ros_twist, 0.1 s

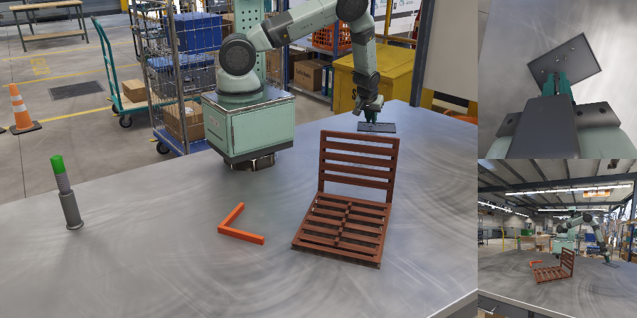R 43 532 45, -22 43 -88, 88 47 0, 11. Camera 1164 -625 656, -80 40 -44, 47 88 -6

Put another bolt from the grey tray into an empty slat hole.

twist: {linear: {x: 0.003, y: -0.005, z: -0.017}, angular: {x: 0.39, y: 0.25, z: 0.04}}
gripper: {position: 0.011}
